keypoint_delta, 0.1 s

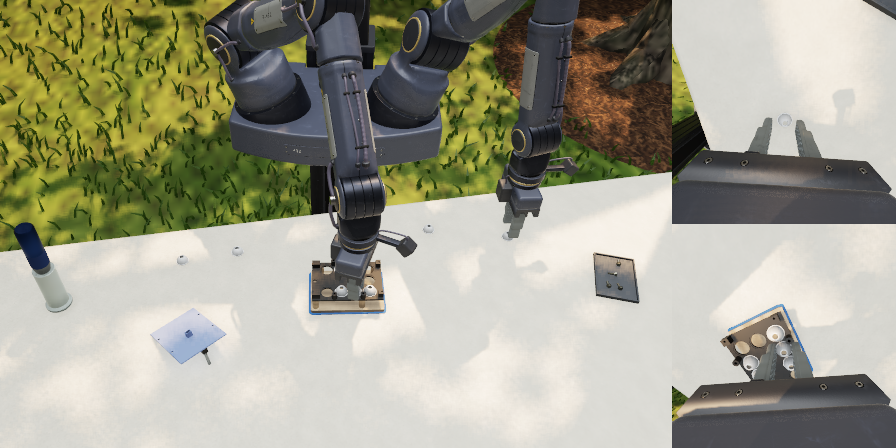R 41 872 737, 0 100 0, -32 0 -95, 21. L 366 887 918, 0 100 0, 5 0 -100, 33. Base. Camera 920, 0 69 72, 100 0 0

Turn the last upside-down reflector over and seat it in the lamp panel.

R500500500504500514495500486 B500500500
